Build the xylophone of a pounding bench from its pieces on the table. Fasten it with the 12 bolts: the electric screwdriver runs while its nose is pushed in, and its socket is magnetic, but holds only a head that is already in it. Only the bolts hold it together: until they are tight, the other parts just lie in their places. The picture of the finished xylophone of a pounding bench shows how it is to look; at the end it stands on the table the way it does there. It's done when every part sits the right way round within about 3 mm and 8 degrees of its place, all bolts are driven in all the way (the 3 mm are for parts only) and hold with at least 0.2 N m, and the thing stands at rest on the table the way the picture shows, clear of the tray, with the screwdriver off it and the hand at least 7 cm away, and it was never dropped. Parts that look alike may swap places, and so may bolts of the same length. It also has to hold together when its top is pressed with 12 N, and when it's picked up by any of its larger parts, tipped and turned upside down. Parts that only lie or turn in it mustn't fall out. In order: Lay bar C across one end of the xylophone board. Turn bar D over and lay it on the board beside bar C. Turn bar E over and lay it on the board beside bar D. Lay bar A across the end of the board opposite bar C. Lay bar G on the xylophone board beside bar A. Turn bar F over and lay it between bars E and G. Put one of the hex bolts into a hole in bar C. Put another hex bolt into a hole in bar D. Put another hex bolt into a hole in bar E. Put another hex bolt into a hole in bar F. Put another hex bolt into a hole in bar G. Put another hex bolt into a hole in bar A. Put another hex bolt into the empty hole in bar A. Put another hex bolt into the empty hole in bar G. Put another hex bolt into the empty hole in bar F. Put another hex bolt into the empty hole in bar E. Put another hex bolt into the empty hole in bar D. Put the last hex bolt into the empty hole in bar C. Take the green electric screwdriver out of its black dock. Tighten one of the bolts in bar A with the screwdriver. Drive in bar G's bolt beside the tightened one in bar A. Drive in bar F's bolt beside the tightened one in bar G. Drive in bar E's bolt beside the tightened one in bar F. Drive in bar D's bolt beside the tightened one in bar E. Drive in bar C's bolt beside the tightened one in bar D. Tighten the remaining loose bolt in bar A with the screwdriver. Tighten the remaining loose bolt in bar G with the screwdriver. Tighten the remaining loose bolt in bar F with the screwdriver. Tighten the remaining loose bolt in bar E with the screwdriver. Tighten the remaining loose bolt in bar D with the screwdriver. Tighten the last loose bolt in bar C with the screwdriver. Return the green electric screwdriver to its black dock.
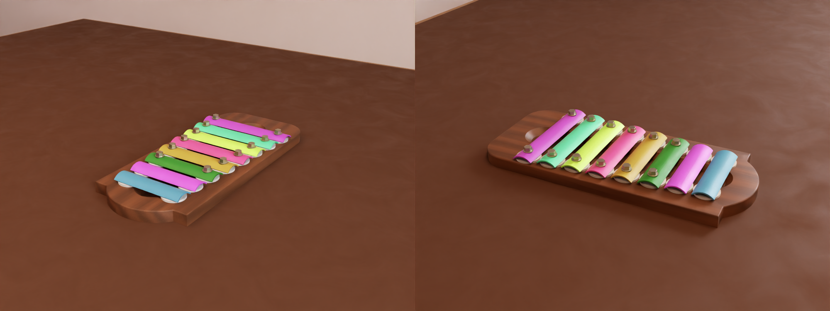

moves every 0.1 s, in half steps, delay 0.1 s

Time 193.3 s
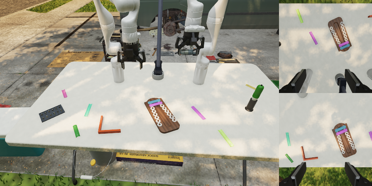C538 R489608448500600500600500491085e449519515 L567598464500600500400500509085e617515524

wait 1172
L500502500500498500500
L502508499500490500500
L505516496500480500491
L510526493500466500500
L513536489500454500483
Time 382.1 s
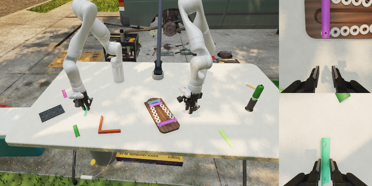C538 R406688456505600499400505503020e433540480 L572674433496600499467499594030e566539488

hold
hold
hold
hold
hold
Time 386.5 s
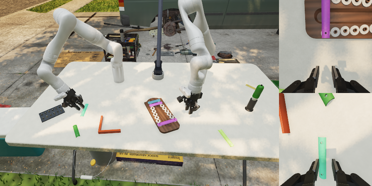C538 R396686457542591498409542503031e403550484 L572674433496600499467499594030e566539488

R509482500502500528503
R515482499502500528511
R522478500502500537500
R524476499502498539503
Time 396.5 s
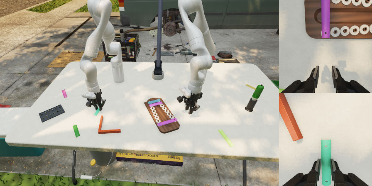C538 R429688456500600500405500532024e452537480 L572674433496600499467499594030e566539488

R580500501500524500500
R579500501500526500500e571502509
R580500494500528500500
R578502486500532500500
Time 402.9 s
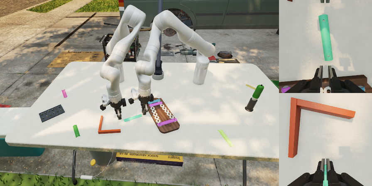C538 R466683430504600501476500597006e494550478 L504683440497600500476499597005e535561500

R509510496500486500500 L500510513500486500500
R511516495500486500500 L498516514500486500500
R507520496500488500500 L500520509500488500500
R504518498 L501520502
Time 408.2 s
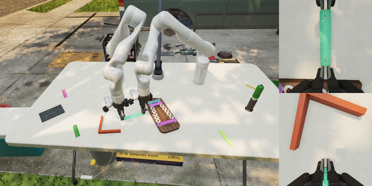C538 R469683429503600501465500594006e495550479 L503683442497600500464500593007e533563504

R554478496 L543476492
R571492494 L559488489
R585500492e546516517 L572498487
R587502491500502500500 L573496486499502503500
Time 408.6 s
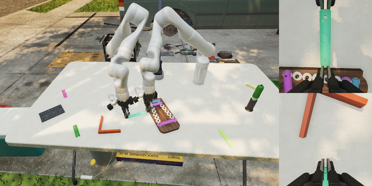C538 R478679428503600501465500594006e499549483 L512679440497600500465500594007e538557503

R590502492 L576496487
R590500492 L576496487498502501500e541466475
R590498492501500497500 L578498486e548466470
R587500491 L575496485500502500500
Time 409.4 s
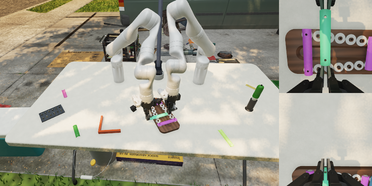C538 R511679423503600501467500594006e515557489 L545679435497600499467500594007e554545493

R541510498 L530508494
R529512499501500497500 L516510497
hold
L499502498
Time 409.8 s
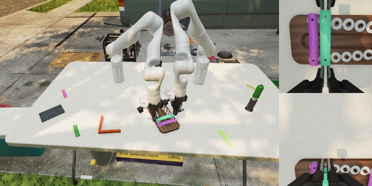C538 R519681422503600501467500595006e519561489 L553681434497600499467500594007e557544489

L495498498
hold
hold
hold
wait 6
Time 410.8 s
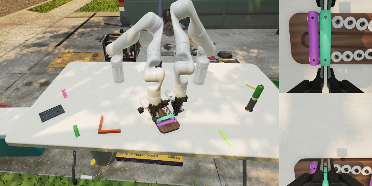C538 R519682422503600501468500595006e519561489 L553681434497600499467500594007e557545489

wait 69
R507502501 L495500498
L495502498
R508506503 L495504498
R508506503 L495506498
R508508503 L495508498
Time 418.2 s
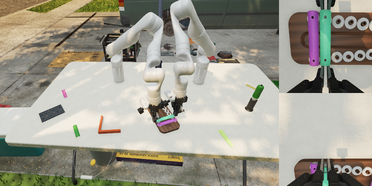C538 R519682422503600501468500595006e519561488 L553682434497600499467500594007e557545489

R508506503 L495506498
R508506503 L493504499
R508504503e508506503 L493502499
hold
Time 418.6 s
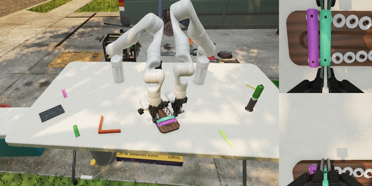C538 R519684422503600501468500595006e519562488 L553684434497600499467500594007e556546488

R508500503 L496500500
R505500502
R504500503 L498500501
R500500500 L501500502
R497500499 L504500503
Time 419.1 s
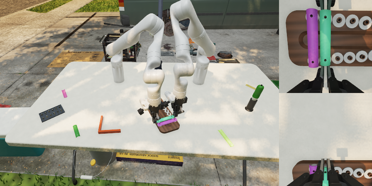C538 R519684422503600501467500595006e520563488 L553684434497600499467500594007e556546488

R494500496 L507500501
R491496495500500500512 L510496502500500500512
R492486497 L508486503
R495474498500500500524 L506476504500500500524
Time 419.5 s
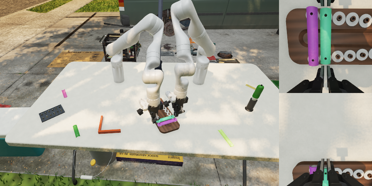C538 R518684422504600502467500595006e519562487 L554684434497600499467500594007e557545488

R494470496 L505470502
R495474498 L505474502
L503486501
hold
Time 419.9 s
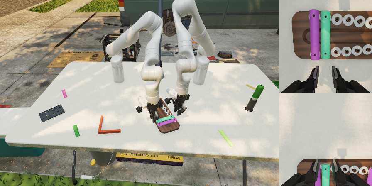C538 R517678421504600502467500594030e518560488 L556678435497600499467500594031e560542491

R500500500
L500500500
hold
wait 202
R497496499 L502492499500502500500
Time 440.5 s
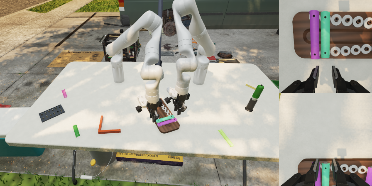C538 R517678421504600502467500595030e518559488 L556678435497600499467500594031e560542491

R495488498 L505480497500504500505
R482482495 L522472485500516500500e533482490
R468480489 L543472470502534499510e557478467
R454488484 L567476454502550499500e579478448
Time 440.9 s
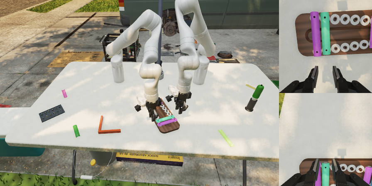C538 R514675420504600501467500594030e516558489 L559674433497600499475500597040e563539491

R452494484 L576480447502560499500e597482439
R458500487 L584484443500564500500e607486436
R469500491 L584488443499566498503e610492439
R484500495 L584494445499566498500e611500441
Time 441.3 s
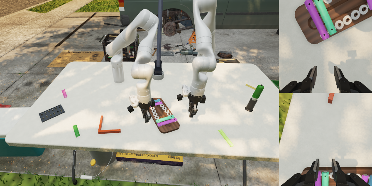C538 R505674417504600502467500595030e512557485 L575670422498600501519500598044e582536479

L584498443499566498500e611508445
L586504444500564500500e612516447
L584508443500564500500e613524449
R500500500 L584516443499564498500e614532451
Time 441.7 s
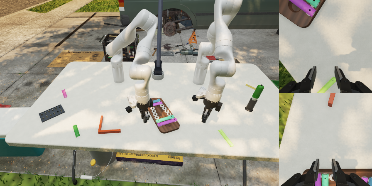C538 R504674417504600502467500595030e511557484 L592670410499600501563499578044e605537467

L584522441497566499500e617542453
L579528448498560501500e609546458
L571526454498554501500
L552524465498544501500
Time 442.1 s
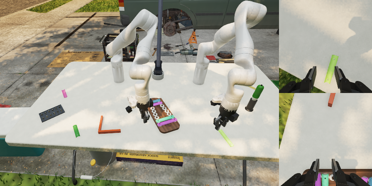C538 R504674417504600501467500595030e511557484 L609674398500600500591500542044e628545457

L539518474498530501500
L523512484500516500500
L511506495500508500500
hold
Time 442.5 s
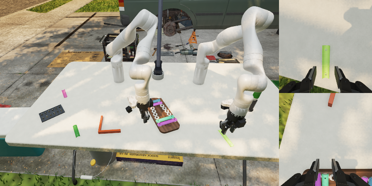C538 R504674417504600502467500595030e511557484 L616678394500600500597500523044e636551454

hold
L497498499
hold
hold
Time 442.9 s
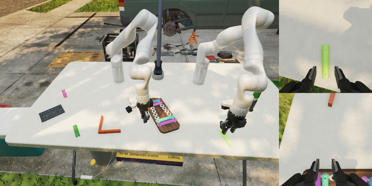C538 R504674417504600502467500595030e511557484 L617678394500600500597500523044e637551454

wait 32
L500504500500500500476
L497512499e504508494
L495524498
L494536496
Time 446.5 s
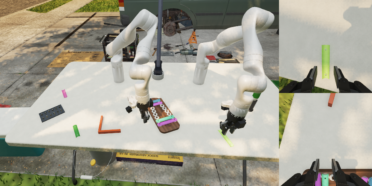C538 R504674417504600502467500595030e511557484 L616679393500600500597500523029e637552453

L496540495
L496534497
L498522496
L499514498
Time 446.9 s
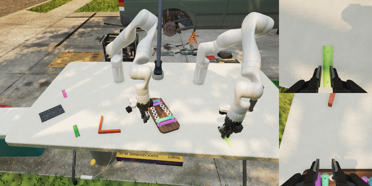C538 R504674417504600502467500595030e511557484 L615687393500600500597500523020e636556449

L500510500
L499506503
hold
hold
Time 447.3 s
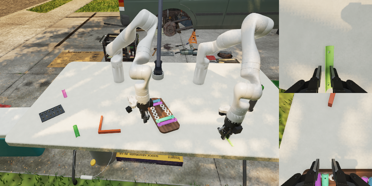C538 R504674417504600502467500595030e511557484 L615688392500600500597500523020e636557449

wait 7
L501502502
L504498503
L506498504
L510498502
L512498501498500501500
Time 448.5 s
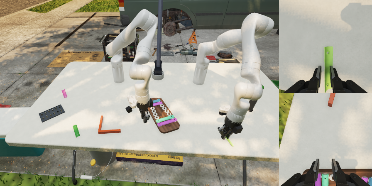C538 R504674417504600502467500595030e511557484 L616688393500600500597500523020e636556449

L513500503499500503500
L513500503498500505500
L511502504499498507500
L510504502
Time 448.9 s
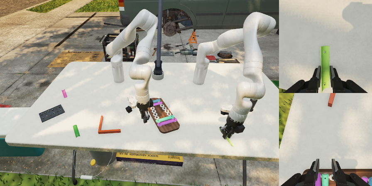C538 R504674417504600502467500595030e511557484 L618687393498600499597502523020e639556450

L504504500500500504500
hold
hold
hold
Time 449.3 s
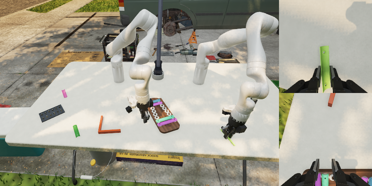C538 R504674417504600502467500595030e511557484 L620688393495600499597505523020e642556451

L501502502500500500490
L501502502500500500490
L501502502500500500490
hold
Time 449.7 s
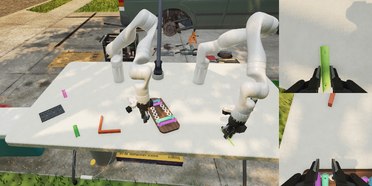C538 R504674417504600502467500595030e511557484 L620688393495600499597505523020e642556451

hold
L500504500500500500495
L498504501500500500495
L498504501500500500495
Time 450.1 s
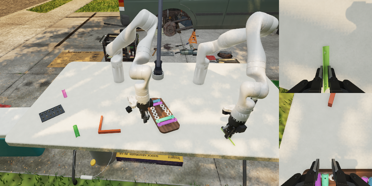C538 R504674417504600502467500595030e511557484 L620688394495600499597505523010e642556451

hold
hold
hold
hold
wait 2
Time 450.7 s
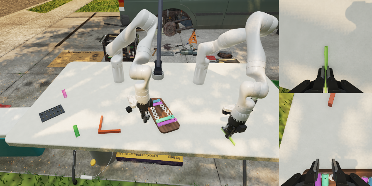C538 R504674417504600502467500595030e511557484 L620687393496600498597504523003e642556451

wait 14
L501506502498500510500
L502504504496500524500
L504504503493500537500
R500500500 L504502503491500540500
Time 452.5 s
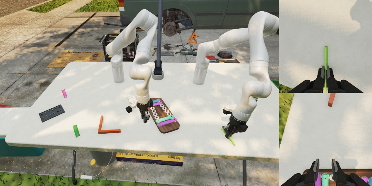C538 R504674417504600502467500594030e511557484 L620687393488599497597512523003e648557453

L504502503491500540500e627550536
L504500503493500539500
L503498501494500532506
hold
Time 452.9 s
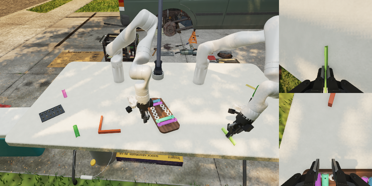C538 R504674417504600502467500595030e511557484 L621687394464593491591537521003e673566460

hold
hold
L504500500
L507498501
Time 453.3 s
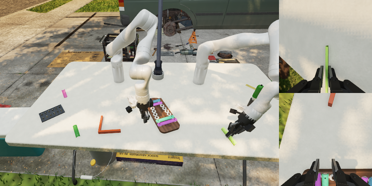C538 R504674417504600502467500595030e511557484 L621687394455589489586547520012e679569462

L514498502
L520500504
L521500506
L521500506
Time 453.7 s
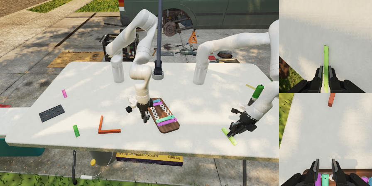C538 R504674417504600502467500595030e511557484 L623687394455589489586546520012e680569463

L521498506501500497504
L517494503501500493500
L511486504504500485518
L505480502506500475500
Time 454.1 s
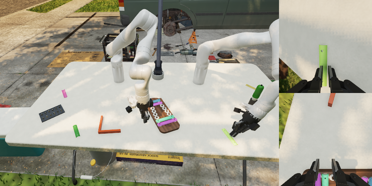C538 R504674417504600502467500595030e511557484 L628687395457590490587545521017e681568464

L497478499506500472500
L492480497506500472503
L486484498508500471511
L478480495509500464500
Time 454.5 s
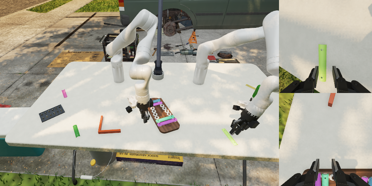C538 R504674417504600502467500594030e511557484 L628683396473596493593528522033e666558461

L477478494508500462503
L479478493506502468500
L491488495505500478500
L495494498
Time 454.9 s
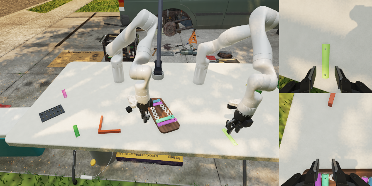C538 R504674417504600502467500594030e511557484 L624678395496600499597504523044e645551456

hold
hold
hold
hold
L500500500
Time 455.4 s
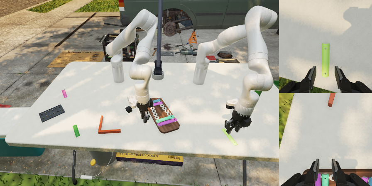C538 R504674417504600502467500595030e511557484 L623678394500600500597500523044e641551455

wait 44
L500504500500500500479
L501514497
L501526497500502500500
L500540496
L500546496e507528479
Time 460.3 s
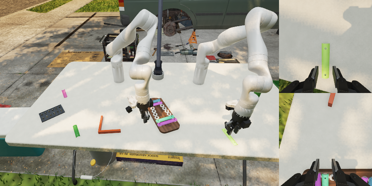C538 R504674417504600502467500595030e511557484 L623679394500600500597500523035e641552454

L501540497
L501526497
L499510498
L498506501
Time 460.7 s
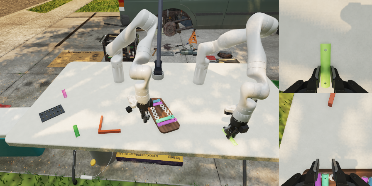C538 R504674417504600502467500595030e511557484 L624688393500600500597500522023e642557450

hold
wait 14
L493502504
L483500506500496500500
L463500511500494500500
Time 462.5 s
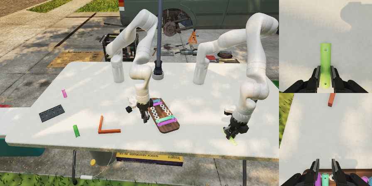C538 R504674417504600502467500595030e511557484 L623688393500600500597500523024e642557450

L449500514500492500500
L435502517500488500500
L427502518500486500500
L419500522500486500500
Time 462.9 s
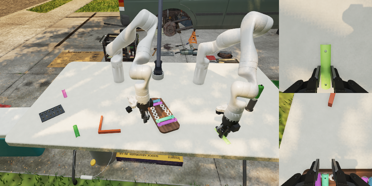C538 R504674417504600502467500595030e511557484 L612688396500600499595500530024e635555450

L419500522500486500500
L417500521500486500500
L420500519500486500500
L419500517500482500500e446500500
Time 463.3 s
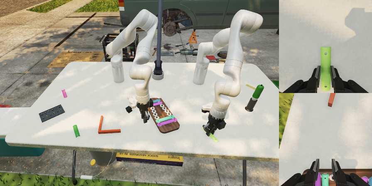C538 R504674417504600502467500595030e511557484 L595688400500600500592500540024e623553450

L422500509500476500500
L426500499500470500500
L436502487500464500500
L441502480500462500500
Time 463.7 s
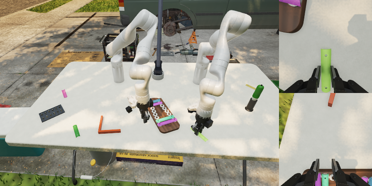C538 R504674417504600502467500595030e511557484 L580688402501600500582500557024e611553450

L443500479500462500500
L443500479501462502500
L443500475500460500500
R503498496500504500500 L445502469500460500500
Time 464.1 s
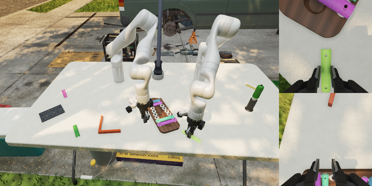C538 R504674417503600502467500595030e511557484 L568688397500600500563500578024e600557449

R509496491500512500503 L441502467500462500500
R516494483500524500500 L448502463500464500500
R524492477500536500500 L452502466498468501500
R531494467500546500497e535540494 L464502471498476501500
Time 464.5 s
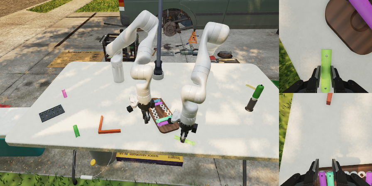C538 R506673414504600501479500598033e512558484 L556688390500600501540499592024e590563447

R536498464500552500500e553564494 L473502477500484500505
R540506463500550500500e554576491 L488494488500490500500
R540512464500544500500 L495484494
R540516464500538500500e520554481 L508476494
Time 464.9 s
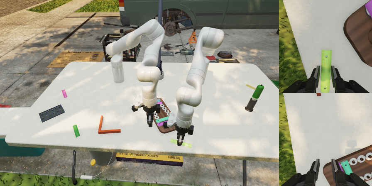C538 R514673407504600499515500599029e521569483 L551687387500600501529499596029e585568445

R540520464500524500500 L532476489
R543524465499510498500 L558482483502500504500
R544524467 L577490475
R546524466 L575494476503500505500
